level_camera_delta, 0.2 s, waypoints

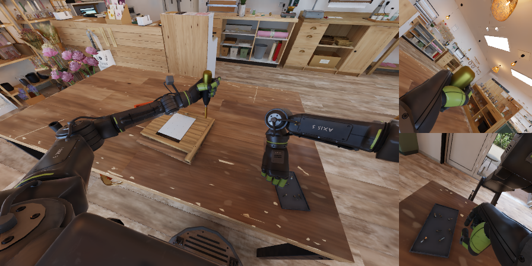R 281 468 214, 25 97 -1, -29 6 -96, 0, tips 17 36 106, 18 57 108, 6 43 74, -10 40 66, -21 39 59. L 91 262 497, 97 -8 -22, -20 19 -96, 0, tips 36 -65 102, 20 -35 72, 6 -33 72, -9 -29 69, -21 -28 67. Base. Head 17 47. Camera 531, 0 73 68, 100 0 0

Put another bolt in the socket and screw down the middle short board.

R503504489500481501500t500500500i500500500m500500500r500500500l500500500 L500499500500500501501t497490494i501493481m500490480r499487478l499488481 B500500500 E500500
